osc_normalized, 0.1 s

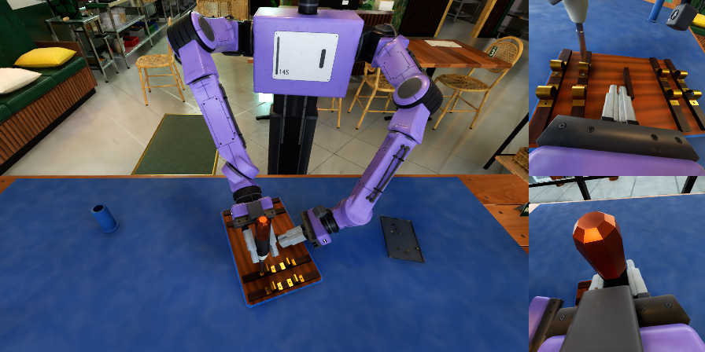R 703 -72 133, 79 37 -49, 42 -91 0, 35. L 597 -24 31, 23 -85 -47, -97 -26 0, 4. Base. Camera 989 -58 634, -74 -5 -68, -9 100 2

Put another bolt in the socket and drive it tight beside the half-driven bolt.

[-0.001, 0.001, -0.006, 0.000, 0.000, 0.000, 0.45, 0.000, 0.000, 0.000, 0.000, 0.000, 0.000, 0.86, 0.000, 0.000, 0.000]
